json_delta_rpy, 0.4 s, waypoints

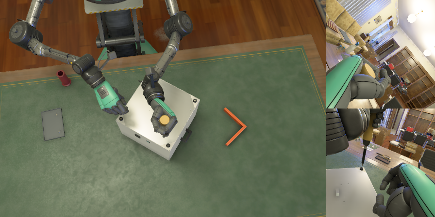R 643 22 285, 17 46 -87, 94 18 28, 2, tips 18 35 106, 18 59 108, 6 44 74, -10 40 66, -21 39 59. L 819 116 440, 86 -50 11, -49 -87 -8, 0, tips 36 -63 103, 20 -36 70, 5 -34 69, -9 -33 63, -22 -32 59. Base. Camera 1054 107 1296, -36 5 -93, 14 99 0

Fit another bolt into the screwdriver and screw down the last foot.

{"right": {"position": {"x": -1.7, "y": -1.8, "z": 1.6}, "rotation": {"roll": 0.1, "pitch": -0.1, "yaw": 0.0}, "grip": 0.01, "thumb": {"thumb_x": -0.7, "thumb_y": 0.2, "thumb_z": -0.2}, "index": {"index_x": -0.2, "index_y": 0.5, "index_z": -0.1}, "middle": {"middle_x": 0.0, "middle_y": 0.2, "middle_z": 0.2}, "ring": {"ring_x": -0.1, "ring_y": 0.2, "ring_z": -0.5}, "little": {"little_x": 0.0, "little_y": 0.0, "little_z": -0.3}}, "left": {"position": {"x": -2.0, "y": -2.2, "z": 2.6}, "rotation": {"roll": 0.3, "pitch": 0.1, "yaw": -0.1}, "thumb": {"thumb_x": -1.3, "thumb_y": -2.1, "thumb_z": -1.0}, "index": {"index_x": 1.1, "index_y": -8.0, "index_z": -13.0}, "middle": {"middle_x": 1.0, "middle_y": -10.0, "middle_z": -9.0}, "ring": {"ring_x": -0.8, "ring_y": -8.0, "ring_z": -8.0}, "little": {"little_x": -0.1, "little_y": -7.9, "little_z": -9.2}}, "base": {"forward": 25.8, "left": 11.5, "turn_left": 0.0}}
